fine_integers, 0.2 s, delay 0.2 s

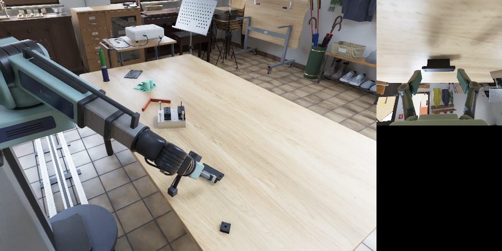R 478 -447 821, 65 18 -74, -27 96 0, 78. Base. Camera 91 -935 1428, 46 70 -55, 84 -55 1
47812,-44734,82076,-3242,23868,1249,7813,0,0,0

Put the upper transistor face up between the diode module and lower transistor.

47790,-44776,81783,-3244,23883,1232,7812,1,0,0
